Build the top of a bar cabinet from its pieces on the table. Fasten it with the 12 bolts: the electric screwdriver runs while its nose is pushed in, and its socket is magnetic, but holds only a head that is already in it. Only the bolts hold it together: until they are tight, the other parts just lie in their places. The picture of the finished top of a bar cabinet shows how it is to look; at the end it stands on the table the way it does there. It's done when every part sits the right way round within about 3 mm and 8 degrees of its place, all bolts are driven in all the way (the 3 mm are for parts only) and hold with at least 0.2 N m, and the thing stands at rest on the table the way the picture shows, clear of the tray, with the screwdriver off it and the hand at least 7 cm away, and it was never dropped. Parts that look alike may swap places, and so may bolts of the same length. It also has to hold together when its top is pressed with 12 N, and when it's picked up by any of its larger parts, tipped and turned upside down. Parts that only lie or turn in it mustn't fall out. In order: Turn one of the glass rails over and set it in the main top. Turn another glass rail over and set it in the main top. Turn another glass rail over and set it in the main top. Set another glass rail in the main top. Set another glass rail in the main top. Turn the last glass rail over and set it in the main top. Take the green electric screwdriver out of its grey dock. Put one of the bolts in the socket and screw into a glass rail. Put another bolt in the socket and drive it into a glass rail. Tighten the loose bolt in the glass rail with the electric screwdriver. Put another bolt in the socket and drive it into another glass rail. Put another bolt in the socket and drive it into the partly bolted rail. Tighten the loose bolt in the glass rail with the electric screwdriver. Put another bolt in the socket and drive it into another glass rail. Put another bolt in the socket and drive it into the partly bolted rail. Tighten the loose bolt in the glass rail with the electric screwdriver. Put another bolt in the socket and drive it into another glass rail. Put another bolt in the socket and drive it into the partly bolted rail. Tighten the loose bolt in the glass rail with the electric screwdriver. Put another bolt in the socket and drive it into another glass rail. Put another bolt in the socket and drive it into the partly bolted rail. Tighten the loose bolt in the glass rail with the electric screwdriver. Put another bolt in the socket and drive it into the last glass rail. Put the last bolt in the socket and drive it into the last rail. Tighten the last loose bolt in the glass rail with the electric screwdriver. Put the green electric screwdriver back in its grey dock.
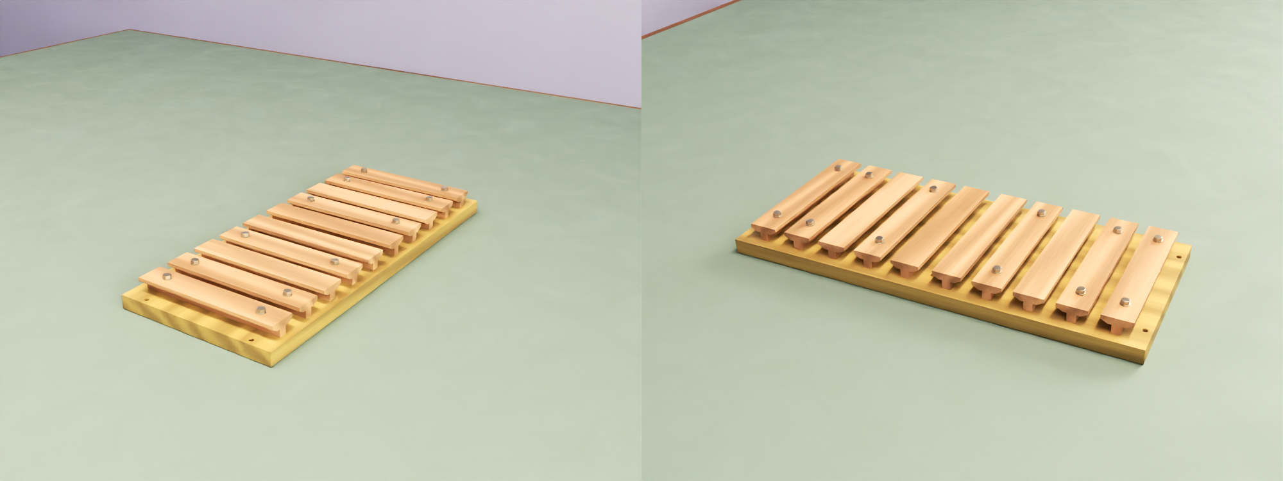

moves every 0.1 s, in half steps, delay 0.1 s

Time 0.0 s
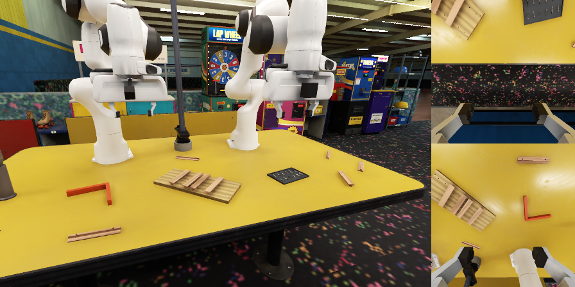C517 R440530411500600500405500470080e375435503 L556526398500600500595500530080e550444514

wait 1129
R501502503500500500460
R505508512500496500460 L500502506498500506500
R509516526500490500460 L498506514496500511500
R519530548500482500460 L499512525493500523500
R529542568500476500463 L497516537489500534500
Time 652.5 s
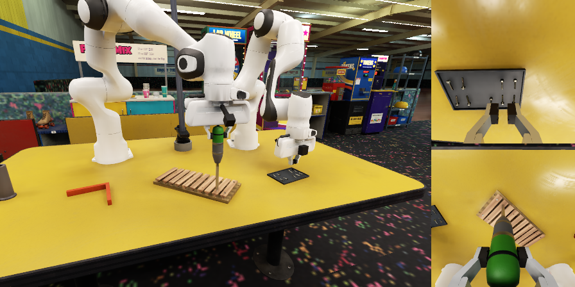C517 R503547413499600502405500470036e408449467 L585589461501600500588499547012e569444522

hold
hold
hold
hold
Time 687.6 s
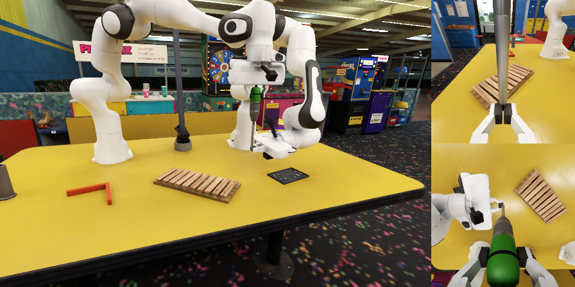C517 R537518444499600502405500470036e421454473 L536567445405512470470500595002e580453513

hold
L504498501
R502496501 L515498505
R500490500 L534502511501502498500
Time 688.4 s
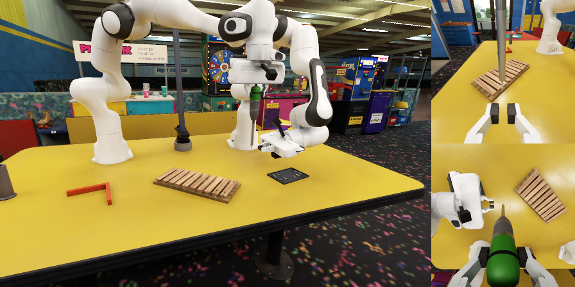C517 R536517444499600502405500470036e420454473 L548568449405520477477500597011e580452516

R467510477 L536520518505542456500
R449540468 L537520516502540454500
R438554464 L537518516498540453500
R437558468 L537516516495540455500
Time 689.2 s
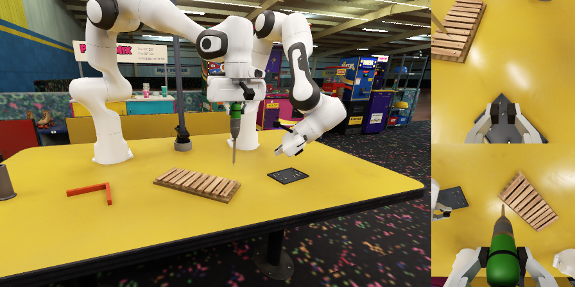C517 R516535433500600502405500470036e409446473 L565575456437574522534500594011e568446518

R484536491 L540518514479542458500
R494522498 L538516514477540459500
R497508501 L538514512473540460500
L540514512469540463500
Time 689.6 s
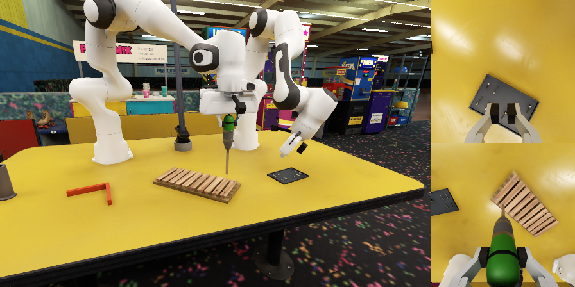C517 R512542431499600502405500470036e409447473 L573579459468592523559500580011e562442522

L540514512469540465500
L542518513470538470500
L546528514472532477500
L547536517478522483500
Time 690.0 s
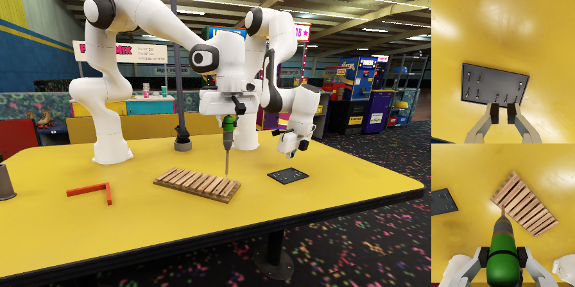C517 R512542431499600502405500470036e409447473 L581582461492599510578500563011e561441524

L536534513488512490500
L523524507495504496500
L511512504
hold
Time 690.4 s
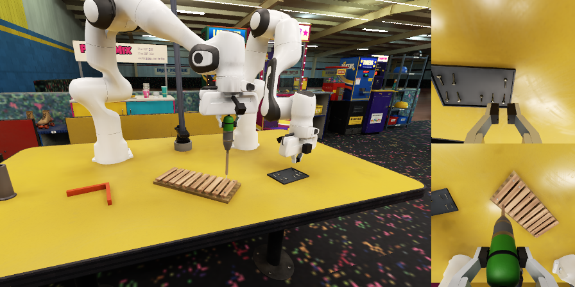C517 R512542432499600502405500470036e409447473 L590588464501600500584499554011e566444521

hold
hold
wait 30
R500500500
R497502501
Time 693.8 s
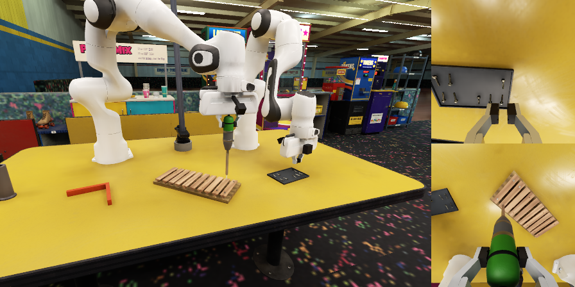C517 R512542432499600502405500470036e409447473 L590588464501600500584499554011e566444521

R497504503
R499506504
R499506502
hold
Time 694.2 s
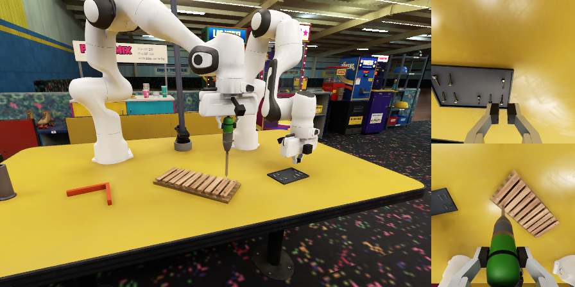C517 R512543432499600502405500470036e409447473 L590588464501600500584499554011e566444521

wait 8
R500500500
R502504501
R502508501
R502510501
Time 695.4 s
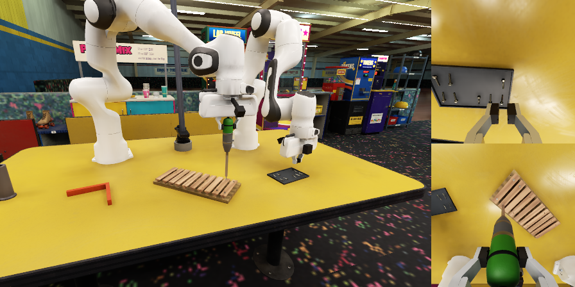C517 R512544432499600502405500470036e410447472 L590588464501600500584499554011e566444521

R500508500
R501506498
hold
R501500498
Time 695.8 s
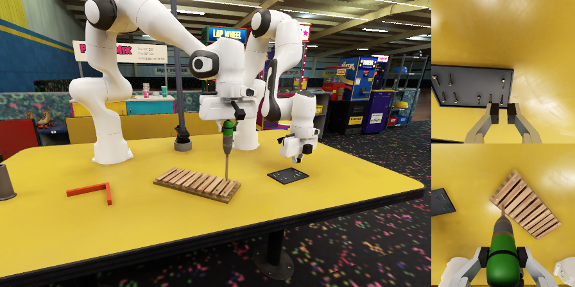C517 R512546432499600502405500470036e410448472 L590588464501600500584499554011e566444521

R502500501
hold
hold
hold
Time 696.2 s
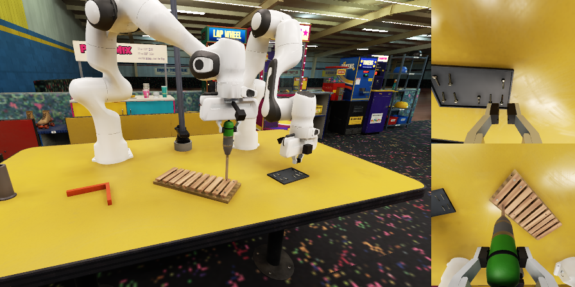C517 R513546432499600502405499470036e411448471 L590588464501600500584499554011e566444521

hold
hold
hold
hold
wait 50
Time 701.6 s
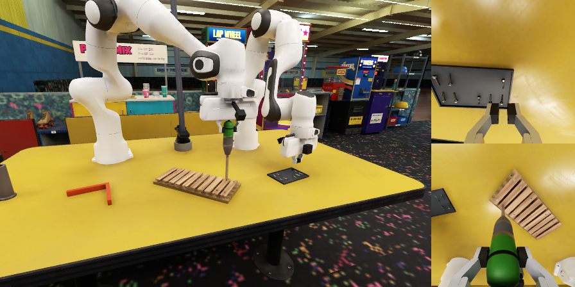C517 R513546432499600502405499470036e411448471 L590588464501600500584499554011e566444521

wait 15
L499504502
R500502500 L496512505504500495500
R500504500 L495524509507502490500
R500508500 L492536512509502486500
R500510500 L492542512509500486500
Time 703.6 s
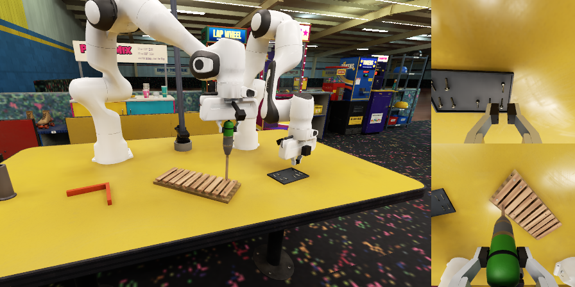C517 R513546432499600502405499470036e411448471 L589591465504600502584495554011e566445518

R500512500 L494532506505500491500
L499520502
R499510502 L500510500
L500506500e509504497
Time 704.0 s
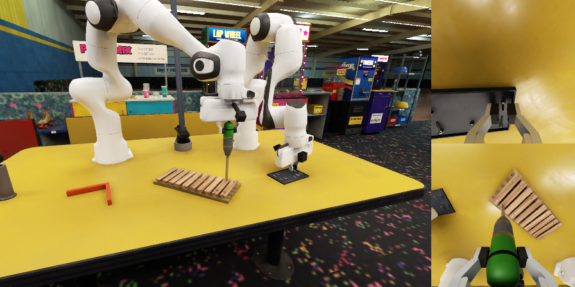C517 R513547432498600502405499470036e411448471 L588598466511599506584487553011e564449510

R498510499
L502502501
hold
L500502500
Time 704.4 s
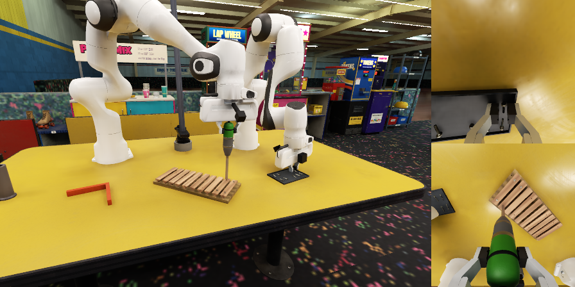C517 R513547432499600502405499470036e411448471 L588598466511599506584487553011e565449509

hold
L500502500500500500496
R500508500
hold
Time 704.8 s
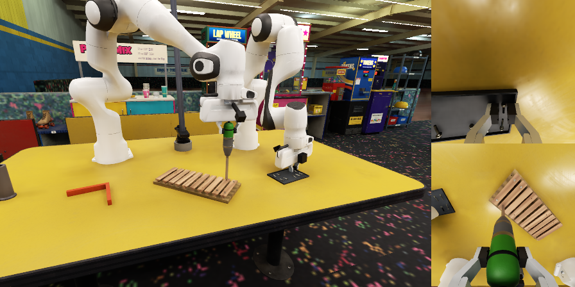C517 R513548432499600502405499470036e411448471 L588598466511599506584487553011e565449509

hold
L500502500500500500497
hold
hold
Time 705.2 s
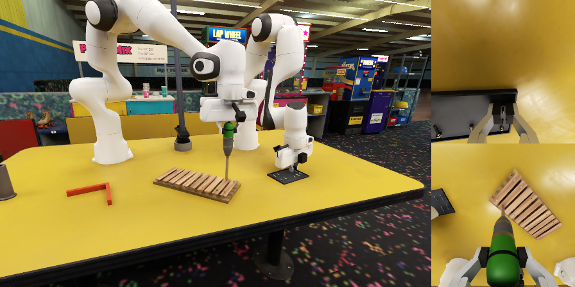C517 R513548432498600502405499470036e411449471 L588598466511599506584488554006e565449509

L500502500500500500506
hold
R500508500
hold
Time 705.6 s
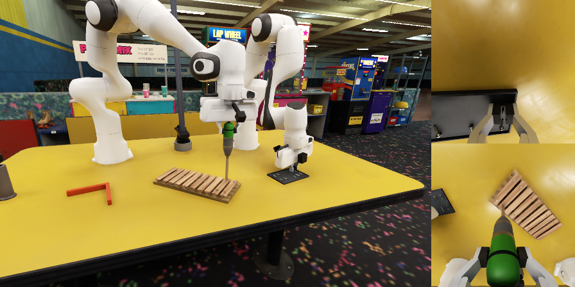C517 R513548432498600502405499470036e411449471 L588598466511599506584488554006e565449509

L498500499
L498498499499500502500
R499508502 L496498499498500506500
L497500497496500507500
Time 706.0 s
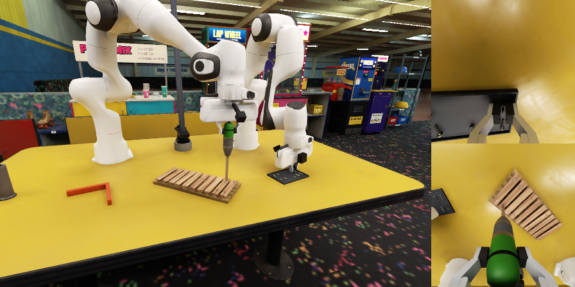C517 R513548432498600502405499470036e411449471 L588598466511599506584488554006e565449510

L495502496493500510500
R498508499 L494502498492500512500
L496500499493500510500
R498510499 L498500499496500507500
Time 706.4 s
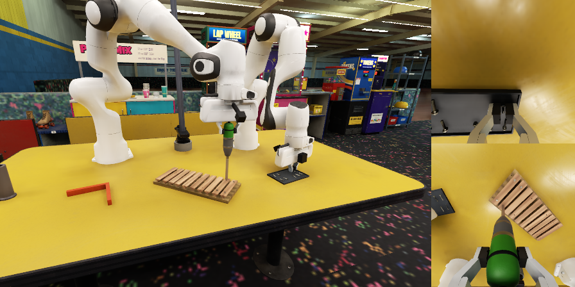C517 R513548432498600502405499470036e411449471 L587598466504600502584496554006e570449512

hold
hold
hold
hold
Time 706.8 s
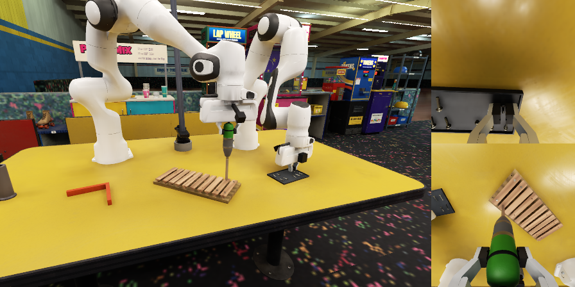C517 R513548432499600502405499470036e411449471 L587598466501600500584500554006e572449513

hold
R500508500
R500510500
hold
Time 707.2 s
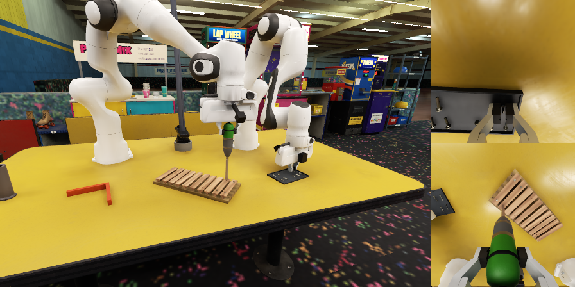C517 R513548432499600502405499470036e411449471 L587598466501600500584500554006e572449513

hold
hold
hold
hold
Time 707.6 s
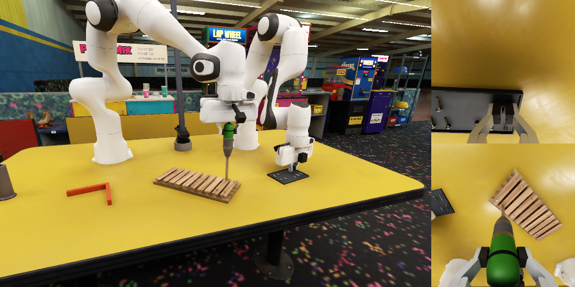C517 R513548432498600502405499470036e411449471 L587598466501600500584500554006e572449513

hold
hold
hold
hold
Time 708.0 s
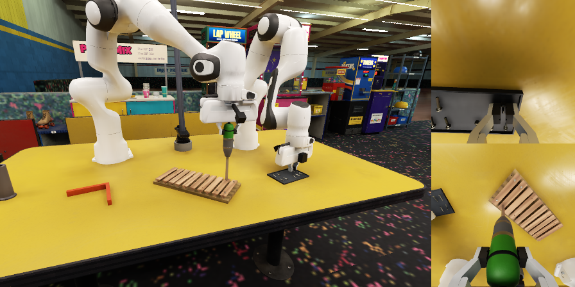C517 R513548432498600502405499470036e411449471 L587598466501600500584500554006e572449513

hold
L500502500500500500515
L500502500500500500504
R500510500
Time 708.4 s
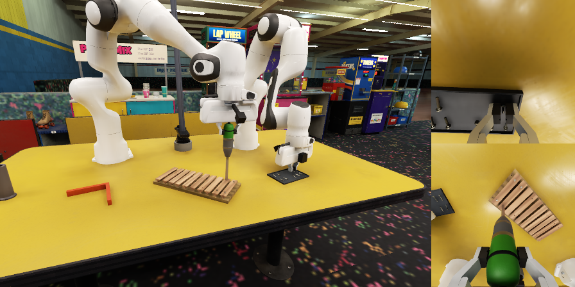C517 R513548432499600502405499470036e411449471 L587598466501600500584500554006e572449513

hold
R501508498
L504498495
L507500492
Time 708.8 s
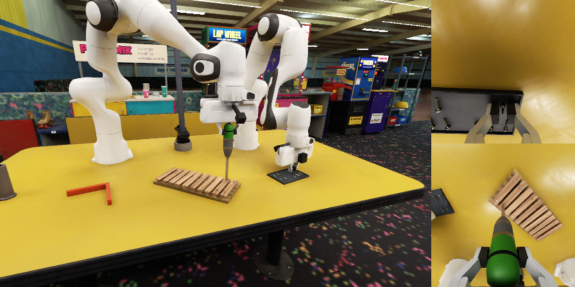C517 R513549432498600502405499470036e412449471 L587599466501600500584500554010e572450513

R498508499499500497500 L505502489
L505502491
R500508500
R500508500
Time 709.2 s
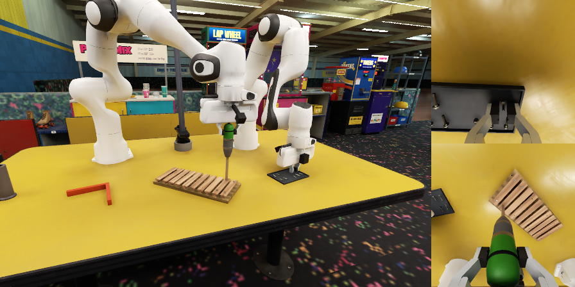C517 R513549432498600502405499469036e411449471 L588599464501600500584500554010e573450512

hold
L500500500500500500497
hold
R500508500
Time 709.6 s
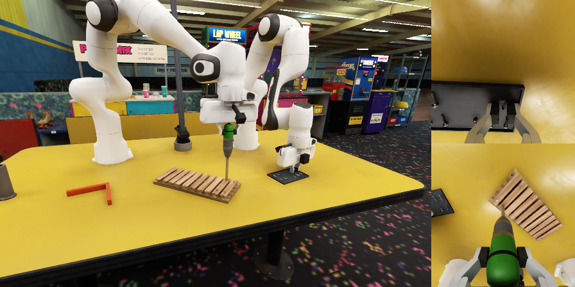C517 R513549432498600502405499469036e412449471 L588599464501600500584500554010e573450512

hold
hold
hold
R500508500
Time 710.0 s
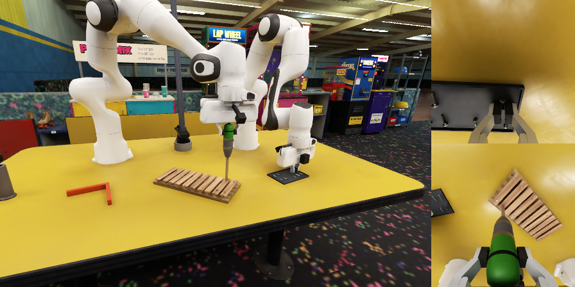C517 R513549432498600502405499469036e412449471 L588599464501600500584500554005e573450512

hold
hold
L497500501
L497502503
